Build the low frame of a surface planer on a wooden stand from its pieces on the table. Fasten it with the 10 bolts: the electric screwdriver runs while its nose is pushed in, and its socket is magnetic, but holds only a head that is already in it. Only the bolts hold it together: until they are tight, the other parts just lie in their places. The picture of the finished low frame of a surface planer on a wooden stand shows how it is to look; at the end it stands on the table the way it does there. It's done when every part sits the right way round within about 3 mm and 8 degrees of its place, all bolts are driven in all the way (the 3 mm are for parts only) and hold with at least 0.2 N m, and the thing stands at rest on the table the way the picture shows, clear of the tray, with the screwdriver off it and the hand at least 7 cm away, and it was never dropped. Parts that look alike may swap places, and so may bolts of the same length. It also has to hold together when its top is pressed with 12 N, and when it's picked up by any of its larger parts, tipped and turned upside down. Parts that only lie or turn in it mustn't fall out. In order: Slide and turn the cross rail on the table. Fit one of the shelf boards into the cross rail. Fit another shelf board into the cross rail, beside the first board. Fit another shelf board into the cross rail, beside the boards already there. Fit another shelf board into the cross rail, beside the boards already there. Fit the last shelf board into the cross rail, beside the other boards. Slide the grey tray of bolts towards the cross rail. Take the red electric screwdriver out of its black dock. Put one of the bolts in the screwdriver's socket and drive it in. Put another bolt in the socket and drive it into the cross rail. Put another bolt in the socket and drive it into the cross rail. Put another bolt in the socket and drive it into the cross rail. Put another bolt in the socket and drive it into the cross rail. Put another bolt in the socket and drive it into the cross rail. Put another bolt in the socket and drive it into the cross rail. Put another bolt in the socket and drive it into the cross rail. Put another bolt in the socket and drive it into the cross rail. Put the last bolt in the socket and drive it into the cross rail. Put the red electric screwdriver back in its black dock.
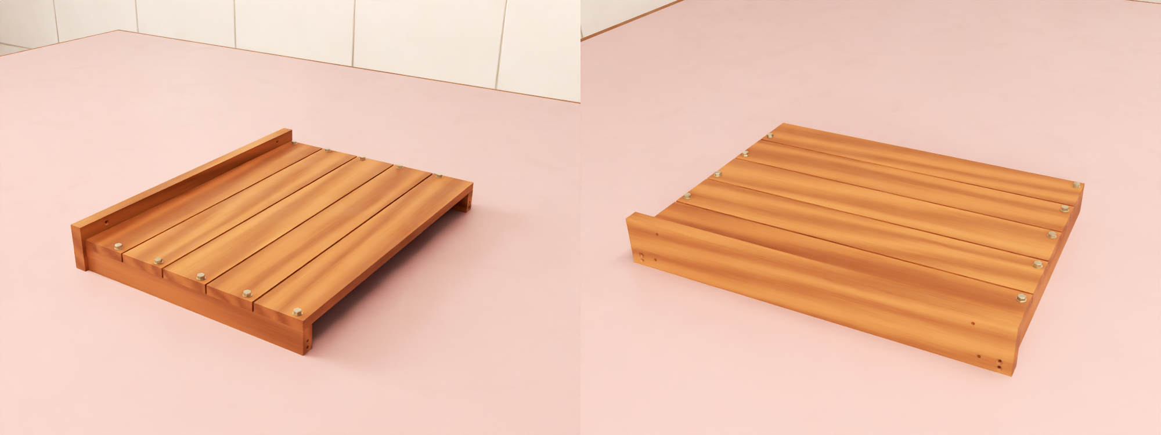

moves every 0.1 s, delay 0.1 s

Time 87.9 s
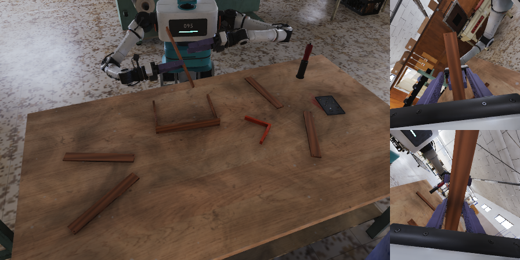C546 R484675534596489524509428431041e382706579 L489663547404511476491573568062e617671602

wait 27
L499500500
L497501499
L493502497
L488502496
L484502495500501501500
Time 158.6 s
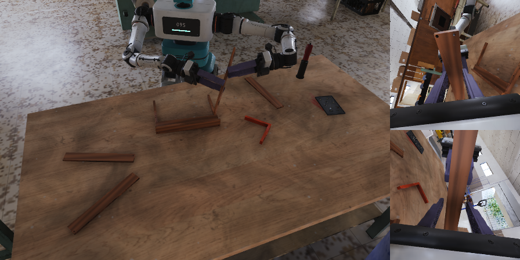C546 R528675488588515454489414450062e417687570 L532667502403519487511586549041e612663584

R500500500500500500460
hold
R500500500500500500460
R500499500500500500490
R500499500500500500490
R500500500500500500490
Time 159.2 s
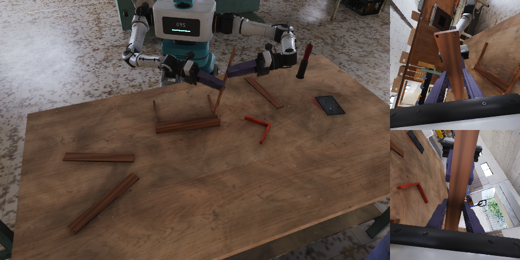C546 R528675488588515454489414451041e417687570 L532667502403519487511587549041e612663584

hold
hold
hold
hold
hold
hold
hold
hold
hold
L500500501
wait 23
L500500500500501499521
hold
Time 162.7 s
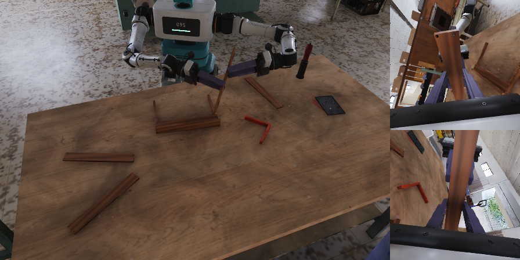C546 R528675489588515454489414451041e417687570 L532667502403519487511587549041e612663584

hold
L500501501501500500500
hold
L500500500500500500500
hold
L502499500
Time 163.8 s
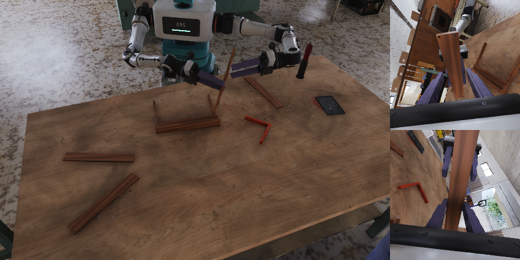C546 R528675488588515454489414451041e417687570 L537666503403520488511586549062e612663585

R491504501504502503500 L527496503
R486507503506503506500 L525495504
R480510504507505509500 L519496503
R474513504509507510500 L512497502
R471515504511507511500 L505498501
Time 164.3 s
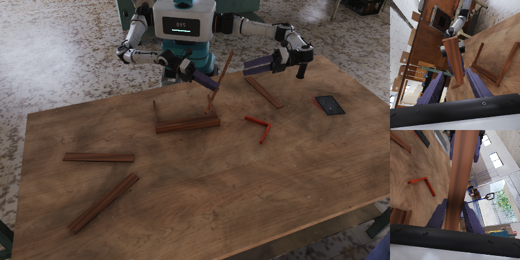C546 R520679490582528450494418443041e410681569 L550664504403520488511586549062e613663587

R470515505511507511500 L501499500
R470514506511507512500
R470515507511507512500
R471515508511507512500
R471515508511507512500
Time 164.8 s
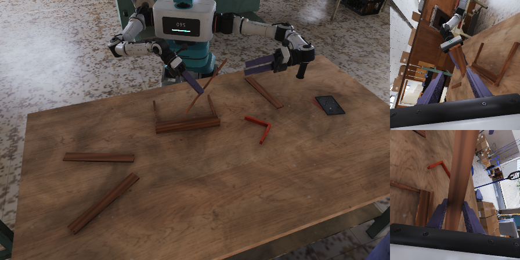C546 R504687493566555448501431428041e401673570 L551664504403520488511586549062e613663587

R471514509511507512500e494481501
R471514509511507512500
R469514507510507512500
R469514505510507512500
R469513506511508511500
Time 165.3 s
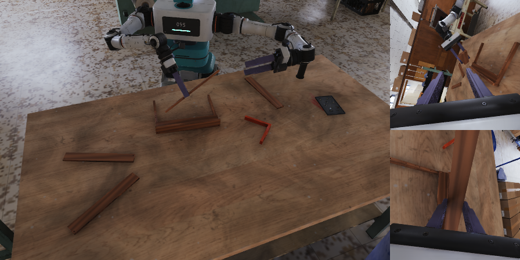C546 R487695498544577454504448415041e398664571 L551664504403520488511586549062e613663587

R470512508511508511500
R469513508511507512500
R468513508511507512500
R468513508511507512500
R468512508510507512500e505489499
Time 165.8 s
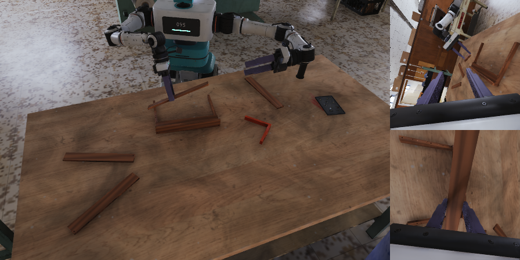C546 R469703502519593468500468405041e400659570 L551664504403520488511586549062e613663587

R469511509510508512500 Le500502500
R470511511511508512500
R469511511511507512500
R470509510510507511500
R474509508509507510500
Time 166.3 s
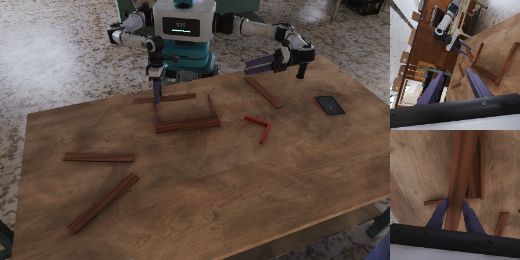C546 R452709508495599487491487401041e403656570 L551664504403520488511586549062e613663587

R479507506508505509500
R484505504506504507500e508496498
R490503503503503504500 Le500500500
R495502502501501502500
hold
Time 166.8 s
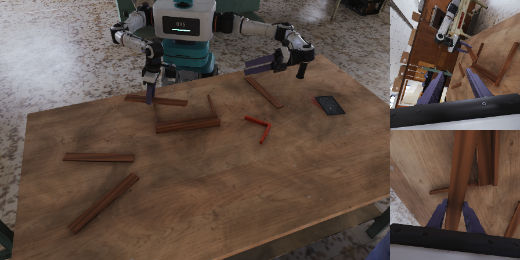C546 R443712511482598499484496401041e407655569 L551664504403520488511586549062e613662587

hold
hold
hold
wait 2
R502499499 L503500501 B500500508
R510499497500498500500 L510500505500498500500 B500500523
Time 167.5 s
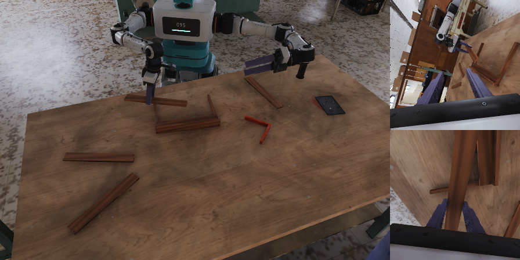C546 R443712511482598499484496401041e407656569 L551664504403520487511586549062e613663587

R523499495500495500500 L523500511500495500500 B500500541
R530499494500494501500 L530500517500494500500 B500500554
R529500495500494501500 L527500518500494500500 B500500559
R519500498499496500500e517496501 L516500513500496500500 B500500556
R505500499 L504499504 B500500547
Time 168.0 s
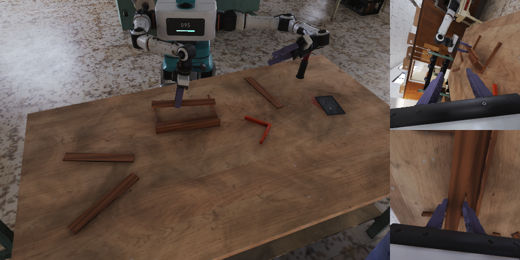C546 R481712504482598496511498401041e433655557 L586664527410520461497586550062e623664619

R490500499500502499500 L492500493500502500500 B500500533
R477501499500505499500 L481501482500505500500 B500500515
R470500499500506499500 L475500476500507500500
R471500500501505499500 L476499479500506500500
R482500501501504500500 L485500487500503500500
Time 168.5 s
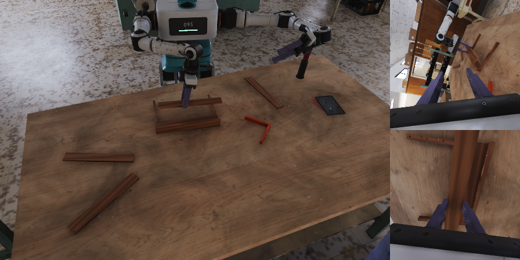C546 R483712504483598494513496401041e435655551 L588664528410520461497586550062e624663626

R493499501 L495500495500501500500
R498499501 L499500498
R499500500
hold
hold
hold
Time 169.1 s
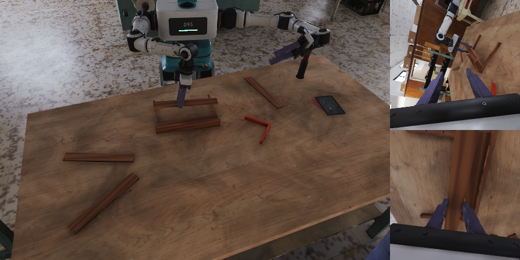C546 R479712504482598495510497401041e430655551 L585664525409520462498586550062e624663621

R500500500
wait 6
R500500500
R500502500
R500504500
R500505499
R500505500
R500504500
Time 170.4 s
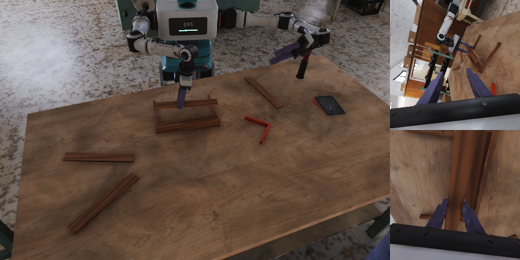C546 R479713504482598495510497401041e430656550 L585664526409520462498586550062e624663622

R500503500
hold
hold
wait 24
R500501500
R500504501
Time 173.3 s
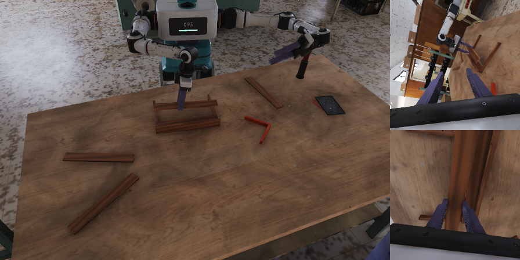C546 R479715504482598495510497401041e430657550 L585664526409520462498586550062e624663622

R500508501
R500512501
R499515501500500499500
R498517501
R498516500500501499500
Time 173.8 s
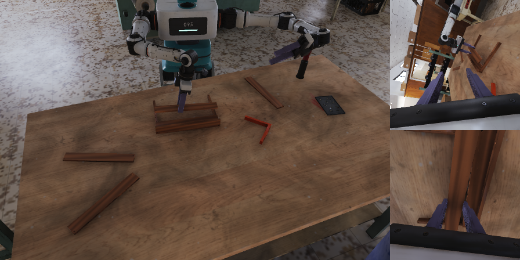C546 R479720504483598495510496401041e428660550 L585664526409520462498586550062e624663622

R500515500
R500512500
R501509500
R501506500
R500505499
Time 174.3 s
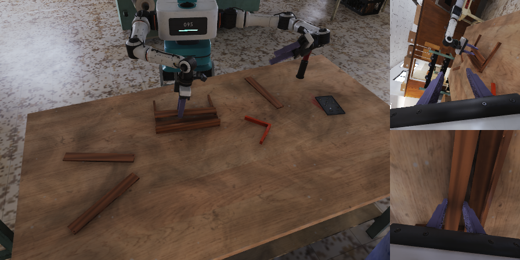C546 R479727504483598495509496400041e427664550 L585664526409520462498586550062e624663622

R500503499
R500502500
hold
hold
hold
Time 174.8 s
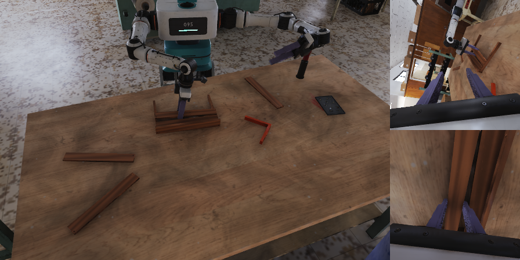C546 R479729504483598495509496401041e428665550 L585664526409520462498586550062e624663622

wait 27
R501501500500500500514
R501501500500500500504
R500500500
R500498500
R500496500
R501492500
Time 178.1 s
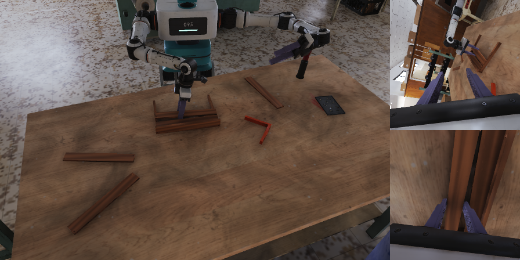C546 R479729504483598495509496401045e428665550 L585664526409520462498586550062e624663622

R503490501499499500500
R507491502497498499500
R511493504496498499500
R516495505495497500500e504493500
R519496506494496500480 Le500500500
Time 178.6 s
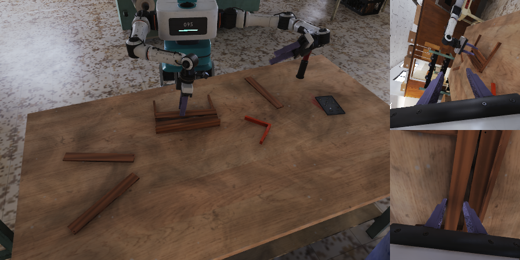C546 R482724505484598491512492401045e428663550 L585664526409520462498586550062e624663622

R517498507495497499500e505498500
R513500505496497499500
R508498503
R504502502
R501503500500500500500
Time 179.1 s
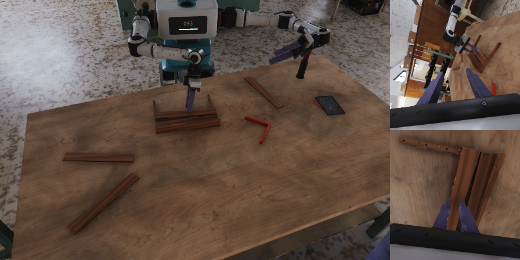C546 R490723508486597481517484403025e430661550 L585663526409520462498586550062e624662622

R500504500
R499505500
R499506499
R500506499
R500505499
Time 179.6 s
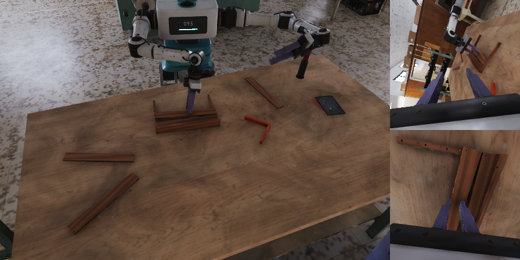C546 R490726508486597481517484403025e430663550 L585664526409520462498586550062e624662622

R501504498
R501503497
R501503496
R501503494
R501502494
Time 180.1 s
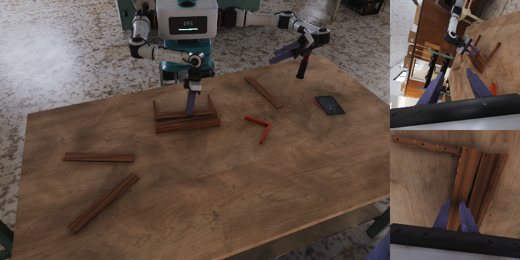C546 R490727507486597481517484403025e431663550 L585663526409520462498586550062e624662622

R501502495
R502503495
R502504496
R501504497
R501505498
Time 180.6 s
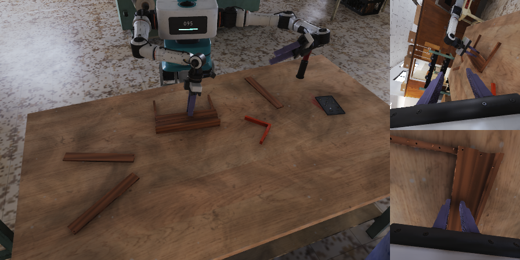C546 R491727504486597481517484403025e433663550 L585664526409520462498586550062e624662622

hold
R500504499
R500504500
R500504501
R499502502
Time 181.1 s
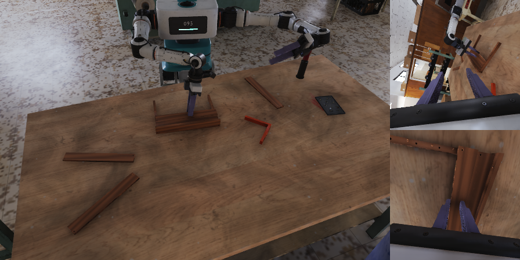C546 R491727504486597481517483403026e433663550 L585664526409520462498586550062e624662622

R499500502
R499497502
R499492501501500500536
R499483500503500500500
R499476499504500501500
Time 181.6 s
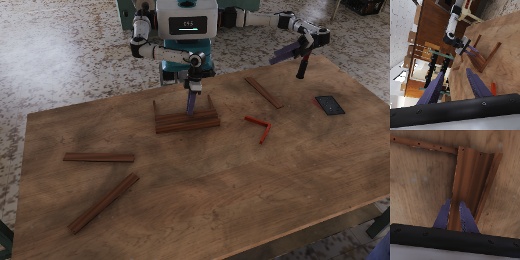C546 R490724505486597482517485403025e432663550 L585664526409520462498586550062e624662622

R498469499506500502500
R497464500507500502500
R496465500507500501500
R497469499506500501500
R498478499504500501500
